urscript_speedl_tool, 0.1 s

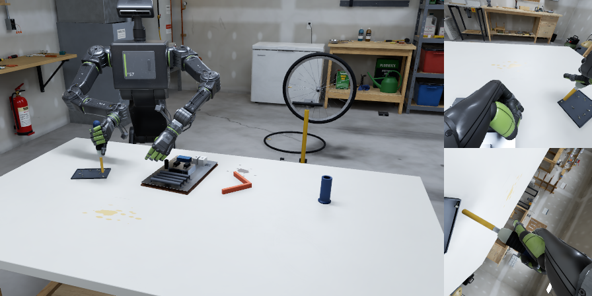R -546 548 1471, -84 27 -47, 51 8 -86, 0, tips 65 97 77, 21 31 75, 5 28 63, -11 28 59, -27 38 70. L -304 619 1489, -62 77 14, 11 -10 99, 0, tips 21 -44 80, 17 -47 124, 6 -44 74, -10 -40 66, -22 -38 60. Base. Camera 1476, 0 36 93, 100 0 0

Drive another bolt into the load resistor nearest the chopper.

speedl(in_tool([0.005, -0.022, 0.027, -0.06, 0.13, 0.18]), a=5) # right
rq_move(254) # right
set_thumb([0.000, 0.000, 0.000]) # right
set_index([0.000, 0.000, 0.000]) # right
set_middle([0.000, 0.000, 0.000]) # right
set_ring([0.000, 0.000, 0.000]) # right
set_little([0.000, 0.000, 0.000]) # right
speedl(in_tool([0.000, 0.000, 0.000, 0.00, 0.00, 0.00]), a=5) # left
rq_move(255) # left
set_thumb([0.000, 0.000, 0.000]) # left
set_index([0.000, 0.000, 0.000]) # left
set_middle([0.000, 0.000, 0.000]) # left
set_ring([0.000, 0.000, 0.000]) # left
set_little([0.000, 0.000, 0.000]) # left
set_base([0.000, 0.000, 0.00])
